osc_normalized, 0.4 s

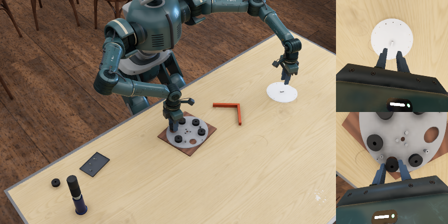R 388 -189 41, 0 0 -100, 98 -21 0, 35. L 541 408 83, -1 0 -100, -90 44 1, 26. Base. Camera 1399 -1004 1432, -56 43 -71, 63 77 -2

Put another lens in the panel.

[0.000, -0.001, -0.090, 0.000, -0.010, 0.000, 1.00, 0.000, 0.000, 0.000, 0.000, 0.000, 0.000, 0.53, 0.000, 0.000, 0.000]
